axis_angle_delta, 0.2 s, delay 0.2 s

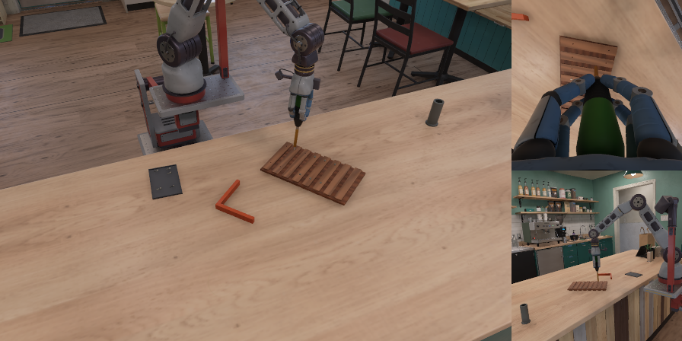R 768 270 189, 0 -2 -100, -72 70 -2, 7, tips 21 -10 145, 18 13 146, -18 13 145, -18 -12 146. Base. Camera 1757 -284 928, -70 28 -66, 38 93 0

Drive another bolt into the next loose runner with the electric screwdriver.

position: 0.8 3.0 -1.4; rotation: 0.85 -0.07 -0.52 4.6; gripper: 0.0; thumb: -0.2 1.2 -0.6; index: 0.1 -2.1 -1.0; middle: 0.1 -2.1 -1.1; ring: 0.1 2.2 -1.1
